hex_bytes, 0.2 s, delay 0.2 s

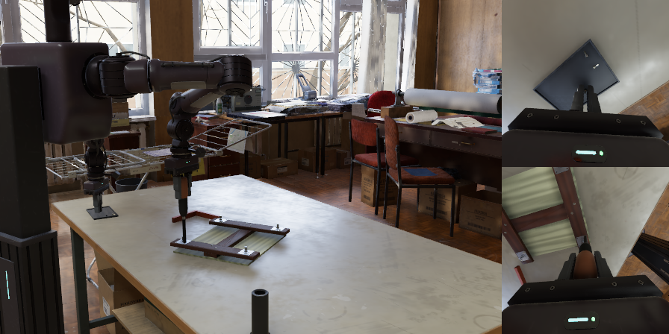R -217 451 1697, 1 100 0, -58 1 -81, 34. L -612 627 2123, 0 100 0, -28 0 -96, 6. Base. Camera 651, 0 21 98, 100 0 0

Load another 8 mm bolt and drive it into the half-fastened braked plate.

800803809800800800FE58077F682E800800800FFF800800800
